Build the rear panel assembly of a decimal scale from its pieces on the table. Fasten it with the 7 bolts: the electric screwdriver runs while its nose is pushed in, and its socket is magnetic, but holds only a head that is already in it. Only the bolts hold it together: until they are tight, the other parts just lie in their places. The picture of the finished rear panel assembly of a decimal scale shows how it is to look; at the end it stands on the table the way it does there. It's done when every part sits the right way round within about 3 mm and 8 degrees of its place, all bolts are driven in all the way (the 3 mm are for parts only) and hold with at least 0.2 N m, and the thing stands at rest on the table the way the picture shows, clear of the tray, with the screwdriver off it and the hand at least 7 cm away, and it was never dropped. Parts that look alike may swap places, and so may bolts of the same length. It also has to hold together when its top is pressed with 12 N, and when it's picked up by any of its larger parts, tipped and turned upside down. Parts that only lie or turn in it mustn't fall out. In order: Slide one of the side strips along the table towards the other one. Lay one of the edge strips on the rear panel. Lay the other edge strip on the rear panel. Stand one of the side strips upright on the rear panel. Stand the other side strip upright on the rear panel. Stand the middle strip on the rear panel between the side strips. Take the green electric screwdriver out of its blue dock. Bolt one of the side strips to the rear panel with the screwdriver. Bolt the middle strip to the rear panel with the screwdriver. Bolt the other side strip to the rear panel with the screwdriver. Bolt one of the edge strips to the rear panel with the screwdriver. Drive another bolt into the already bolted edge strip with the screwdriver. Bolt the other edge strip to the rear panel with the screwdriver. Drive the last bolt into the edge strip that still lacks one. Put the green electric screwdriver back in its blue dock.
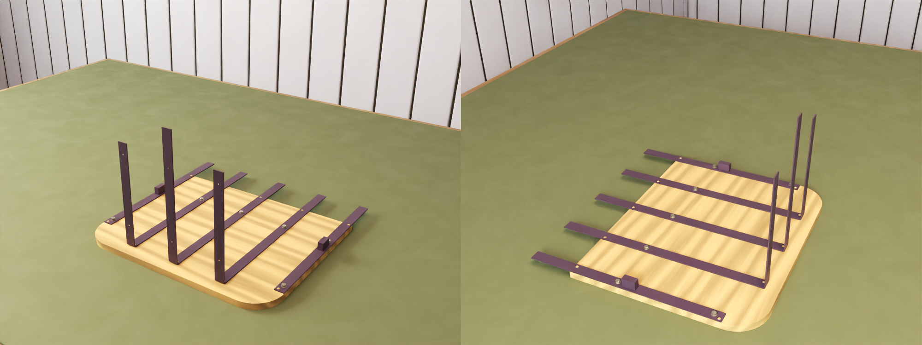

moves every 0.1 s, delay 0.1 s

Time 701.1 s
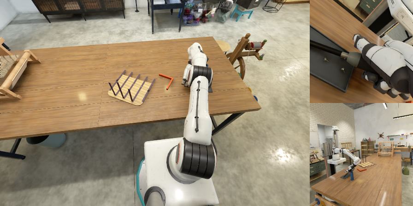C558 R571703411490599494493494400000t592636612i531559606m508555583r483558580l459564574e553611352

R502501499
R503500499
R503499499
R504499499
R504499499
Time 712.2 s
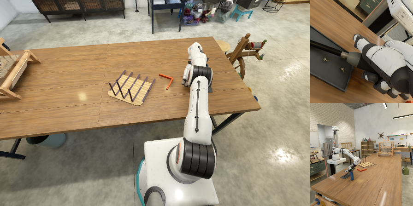C558 R571703411490599494493494400000t592636612i531558605m508555582r483557580l459564574e553611352

hold
hold
hold
hold
hold
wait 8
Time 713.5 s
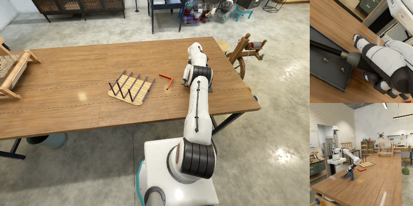C558 R571703411490599494493494400000t592636612i531558605m508555582r483557580l459564574e553611352

hold
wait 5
R500495499
R499490500
R493483501501501501500
R482479503501502502500
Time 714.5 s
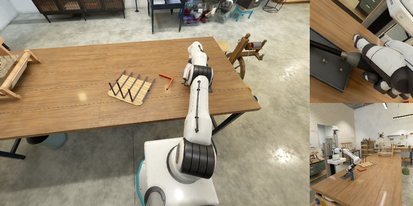C558 R570700411490599495493494400000t592636612i531558605m508555582r483557580l459564574e553608351

R471478506502503504500
R460482508503505507500
R455484510504506509500
R454484512504506509500
R454483512504507509500
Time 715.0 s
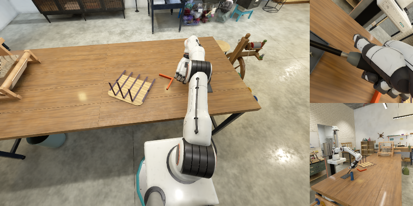C558 R548691418478597502484499401000t592636612i531558605m508555582r483557580l459564574e547602351

R454483511505507510500
R453483510505507511500m500501498
R454483509505507510500
R454483509505507510500
R454482510506507511500
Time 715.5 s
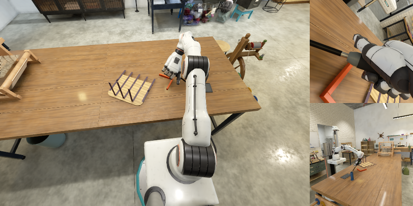C558 R522682425462592514471503404000t592636612i531558605m508555582r483557580l459564574e542594350

R454481510506507511500
R454481509506508511500
R455481508506508512500
R454480507506508512500
R454481507506508512500
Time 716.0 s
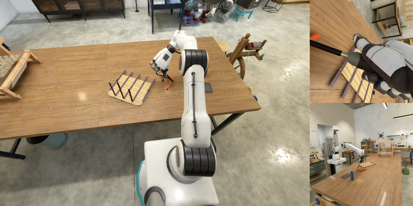C558 R496673431448581529457505410000t592636612i531558605m508555582r483557580l459564574e537584346

R455484507506508512500
R455485507506508512500
R453484506506508512500
R453483505506509512500
R454484504506509512500
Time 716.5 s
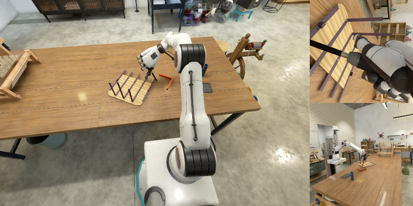C558 R470664437439565545443503418000t592636612i531558605m508555582r483557580l459564574e530576342

R453484504507509513500
R450485505507509513500
R451485505507509513500
R450485503507509513500
R452487502507509513500
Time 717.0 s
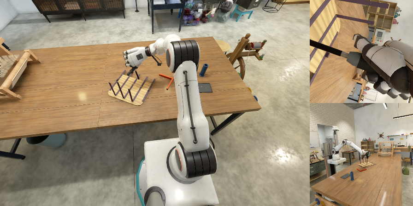C558 R443655441435544562430498428000t592636612i531558605m508555582r483557580l459564574e522572338

R455490500506509513500
R465499499505507510500
R483511499503504505500m500501498
R496515499
R501513499501500501500
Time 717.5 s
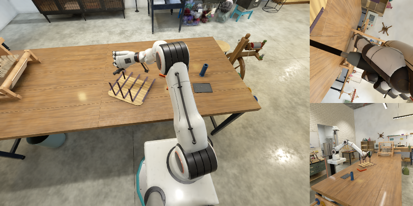C558 R428657443437530571424492436000t592636612i531558605m508555582r483557580l459564574e515574339

R502507499i500501495
R502502499
R501499499499500500500r499501498
R501499499
hold
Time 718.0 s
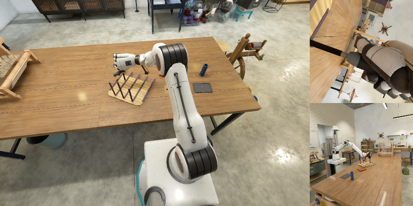C558 R427659442436529571424492435000t592636612i531557604m508555582r483557579l459564574e515576340

Rm499501498r500501498
hold
hold
Rm500501498
hold
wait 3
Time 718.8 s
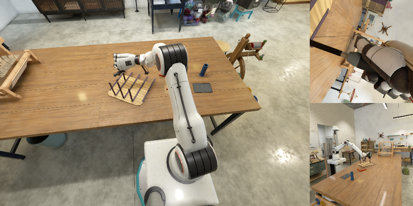C558 R428659442436529571424492435000t592636612i531557604m507554581r483557579l459564574e515576340

hold
hold
hold
hold
hold
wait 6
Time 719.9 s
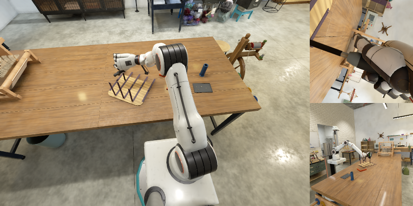C558 R428659442436529571424492435000t592636612i531557604m507554581r483557579l459564574e515576340

hold
hold
hold
hold
hold
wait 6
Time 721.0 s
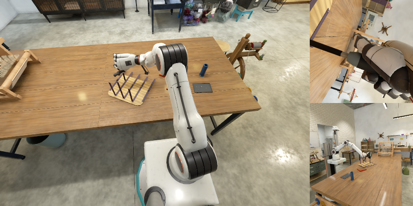C558 R428659442436529571424492435000t592636612i531557604m507554581r483557579l459564574e515576340

hold
hold
hold
hold
hold
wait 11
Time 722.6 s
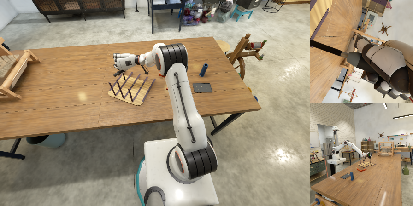C558 R428659442436529571424492435000t592636612i531557604m507554581r483557579l459564574e515576340

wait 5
R502500500
R502501500
R502501500
R501500499
R501501499
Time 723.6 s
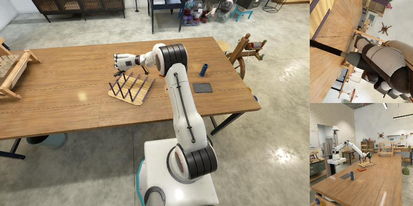C558 R428660443436529571424492435000t592636612i531557604m507554581r483557579l459564574e515577340

R501501499
R501500499
hold
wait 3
R501499499
R501500499
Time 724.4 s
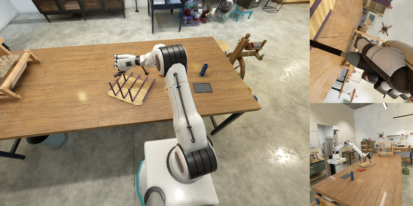C558 R428661443436529571424492435000t592636612i531557604m507554581r483557579l459564574e515577340

R500502500
R500502501
R500503500
R500504499500501500500i501501495m500501498
R500505499
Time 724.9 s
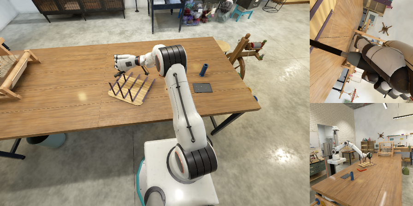C558 R428662443437530571424492436000t592636612i531557604m507554581r483557579l459564574e514578341

hold
R501504499m500501498
Rr500501498
hold
hold
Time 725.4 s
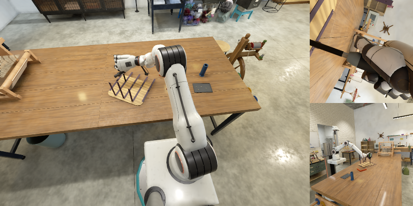C558 R427663444437531571424492436000t592636612i531557604m508554581r483557578l459564574e514578341

R501503499501501501500
Rm500501498
hold
hold
hold
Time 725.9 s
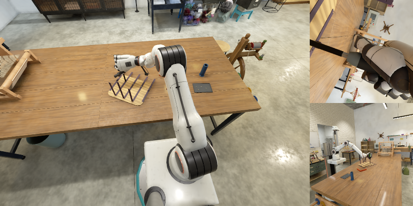C558 R427663444438531572423492437000t592636612i531557604m508554581r483557578l459564574e514578341

hold
hold
R501503499
hold
R502503499501501501500
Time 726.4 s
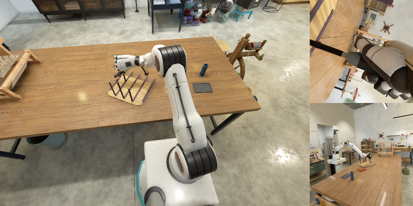C558 R427663444438531572423492437000t592636612i531557604m508554581r483557578l459564574e514578341

hold
hold
R501503498
hold
R501503499
